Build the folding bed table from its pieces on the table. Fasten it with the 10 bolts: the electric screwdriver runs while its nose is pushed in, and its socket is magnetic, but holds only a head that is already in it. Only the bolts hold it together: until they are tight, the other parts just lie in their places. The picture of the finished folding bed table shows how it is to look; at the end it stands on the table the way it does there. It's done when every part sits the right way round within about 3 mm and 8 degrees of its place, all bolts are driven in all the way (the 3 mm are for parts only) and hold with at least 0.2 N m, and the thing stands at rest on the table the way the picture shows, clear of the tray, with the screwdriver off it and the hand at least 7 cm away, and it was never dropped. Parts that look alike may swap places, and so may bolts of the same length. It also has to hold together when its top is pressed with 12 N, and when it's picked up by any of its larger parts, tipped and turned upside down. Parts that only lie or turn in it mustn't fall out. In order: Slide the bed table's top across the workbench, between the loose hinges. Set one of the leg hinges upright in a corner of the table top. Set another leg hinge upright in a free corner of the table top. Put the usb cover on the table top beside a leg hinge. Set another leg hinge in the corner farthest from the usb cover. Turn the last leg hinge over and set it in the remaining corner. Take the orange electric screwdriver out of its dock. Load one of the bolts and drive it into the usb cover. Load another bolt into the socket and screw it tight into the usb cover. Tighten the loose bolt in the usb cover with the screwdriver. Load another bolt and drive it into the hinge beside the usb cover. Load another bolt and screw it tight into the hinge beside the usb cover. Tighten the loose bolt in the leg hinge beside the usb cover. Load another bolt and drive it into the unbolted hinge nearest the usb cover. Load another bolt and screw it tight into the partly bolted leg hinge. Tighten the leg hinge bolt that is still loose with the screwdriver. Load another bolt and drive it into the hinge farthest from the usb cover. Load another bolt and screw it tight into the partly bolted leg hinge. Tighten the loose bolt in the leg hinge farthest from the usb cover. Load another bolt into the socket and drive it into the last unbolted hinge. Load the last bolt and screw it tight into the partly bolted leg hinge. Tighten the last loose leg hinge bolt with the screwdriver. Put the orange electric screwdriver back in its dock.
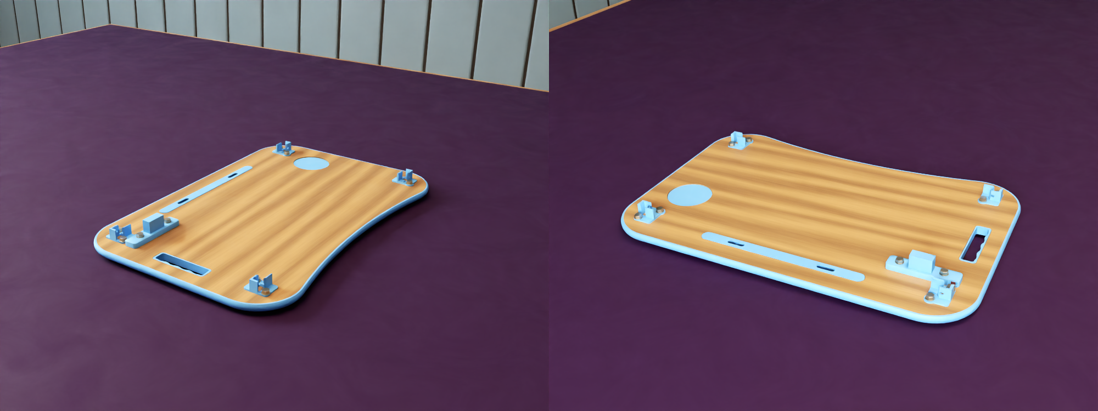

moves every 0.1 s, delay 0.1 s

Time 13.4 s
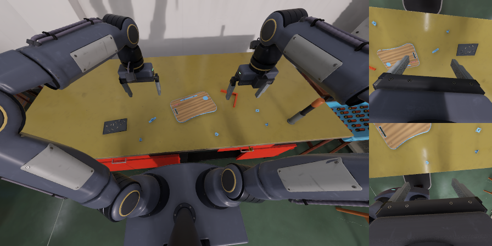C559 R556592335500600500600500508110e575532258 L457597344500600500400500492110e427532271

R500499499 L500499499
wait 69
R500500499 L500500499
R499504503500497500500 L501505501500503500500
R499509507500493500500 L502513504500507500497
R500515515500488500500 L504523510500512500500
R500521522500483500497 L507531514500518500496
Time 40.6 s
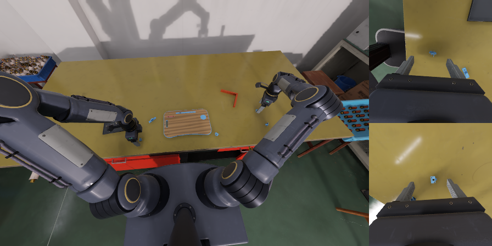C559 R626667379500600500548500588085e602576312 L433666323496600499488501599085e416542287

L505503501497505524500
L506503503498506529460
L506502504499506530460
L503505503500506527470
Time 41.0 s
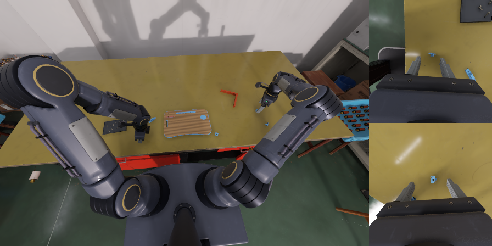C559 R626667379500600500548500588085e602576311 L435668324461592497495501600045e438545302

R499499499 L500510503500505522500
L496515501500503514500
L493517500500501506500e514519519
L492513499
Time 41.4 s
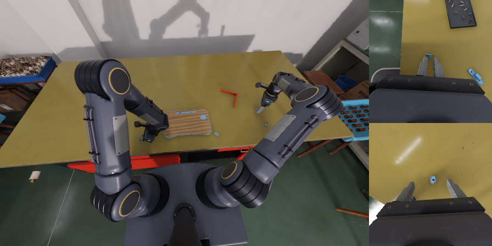C559 R626667379499600500548500588085e602576311 L434673326436577500501501600015e452554312

L494508499500500500485
hold
L499500499
hold
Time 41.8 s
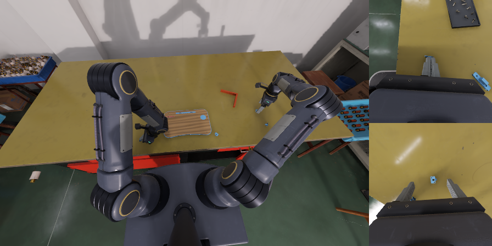C559 R626667379499600500548500588085e602576312 L433676326436577500501501600000e452556314

hold
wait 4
L499497499
L499492499
L499488499500501497500
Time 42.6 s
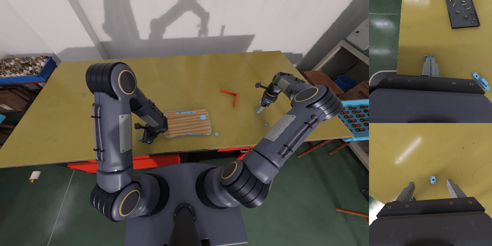C559 R626667379499600500548500588085e602576311 L432675326436577500501501600000e452555312

L499486499500501494500
L498490499500500485500
L497498499499499475500
L497502498499499470500
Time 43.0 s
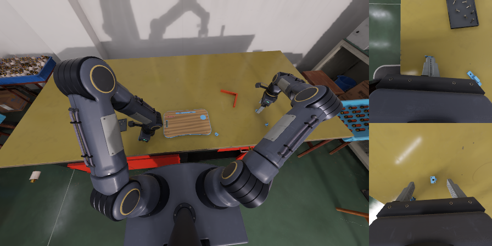C559 R626667379499600500548500588085e602576312 L432671326455589499501501600000e436547304

L498503499500500467500
L499502499500500467500
L498500499500500468500e445507470
L498499500500500468500e449513473
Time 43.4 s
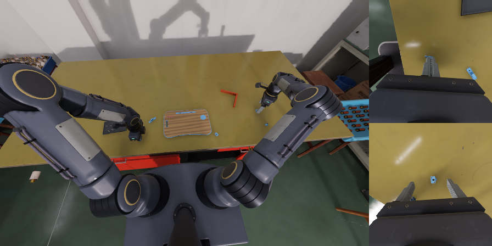C559 R626667379499600500548500588085e602576312 L432672325501600498502502600000e411546291

L498499500500500467500e450519477
L498498499500500467500
L499497500500500466500e448536480
L499496499500500466500
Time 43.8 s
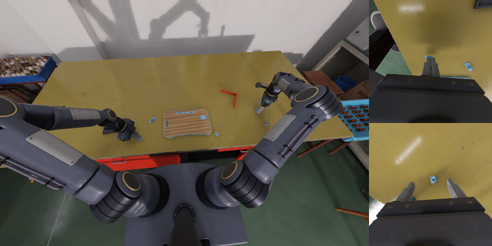C559 R626667379499600500548500588085e602576312 L431670326548587498502501600000e389557281

L499497499500500469500
L498502499500500476500
L499509499500500485500
L500511499500500493500
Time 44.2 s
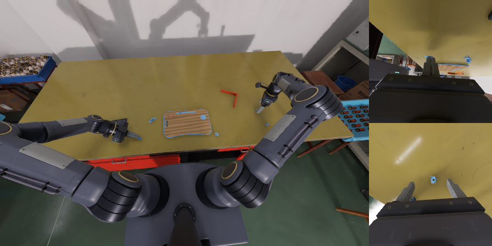C559 R626667379500600500548500588085e603576312 L430672326576565499502500600000e376573277

L500509499
L500507499
L501504499
L501502499
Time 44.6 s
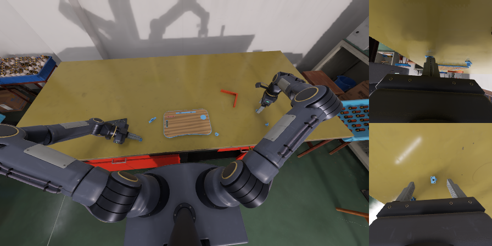C559 R626667379500600500548500588085e602576312 L430675326577564499502500600000e375577278

hold
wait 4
L499499499500500500514
hold
L500500499
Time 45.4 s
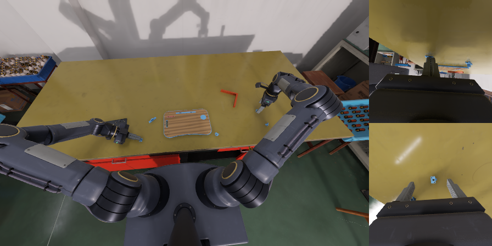C559 R626667379500600500548500588085e602576312 L430675326577564498502500600000e375577278

hold
hold
hold
L499498499
L499496499
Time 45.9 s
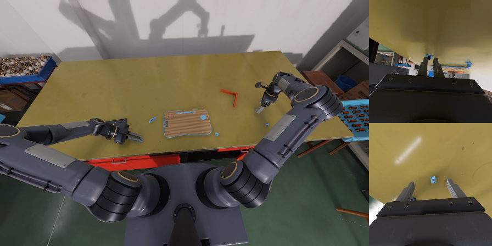C559 R626667379500600500548500588085e602576312 L430675326577564498502500600014e375577278

L497492499501500500516
L495489500
L495485500500500501536
L496482499500499503500
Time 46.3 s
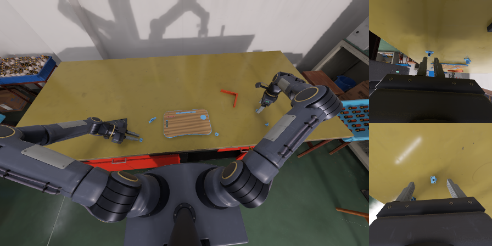C559 R626667379500600500548500588085e602576312 L428670326576565499502500600031e376573276

L499482498500499507539
L501484499500498513500
L504490499500497520525
L506497498499497526500
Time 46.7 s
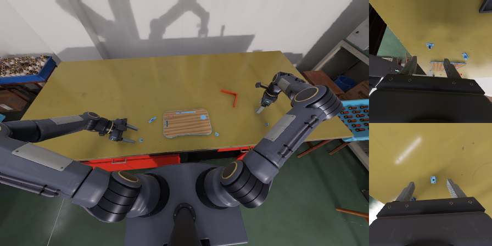C559 R626667379500600500548500588085e602576312 L429664326563578501498500600084e384559274

L507502498498496529500
L507504498498496530500
L507503498498496528500e541477518
L506501498499496525500
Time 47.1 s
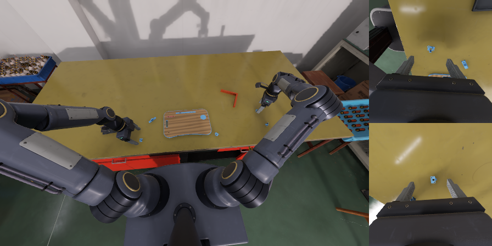C559 R626667379500600500548500588085e602576312 L432666325523597500493501600085e402546281

L504500499499497520500
L502499499499498514500
L501499499499498508500
hold
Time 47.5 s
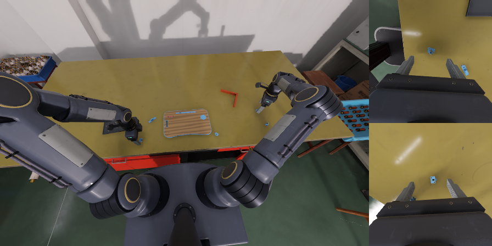C559 R626667379500600500548500588085e602576312 L433666325501600500489500599085e414542286

L500500498500500501500
hold
hold
hold
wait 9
